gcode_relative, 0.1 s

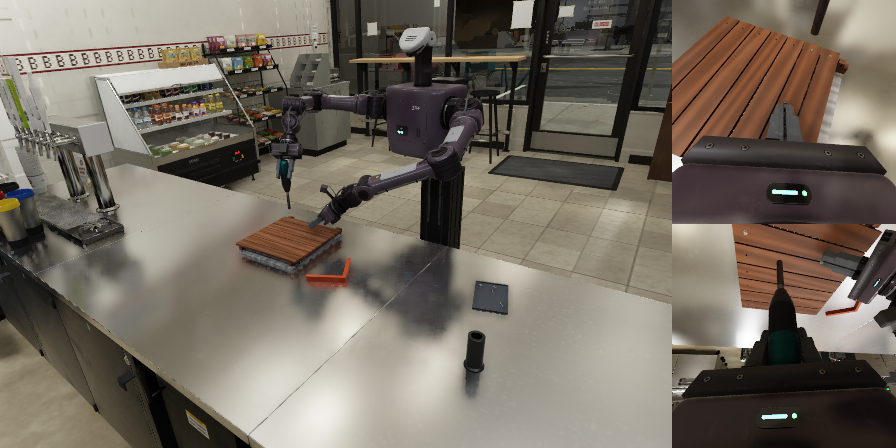R 601 -238 259, 49 29 -82, -50 86 1, 36. L 565 -137 69, 40 -69 -60, -86 -51 0, 2. Base. Camera 1479 1051 751, -60 -68 -42, -73 68 -6

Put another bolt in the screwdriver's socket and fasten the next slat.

T1 G91 G1 X-4.3 Y21.8 Z0.7 A0.0 B0.0 C0.0 S26.4
T2 G91 G1 X-3.8 Y13.1 Z5.1 A-2.1 B-1.3 C-0.2 S0.0
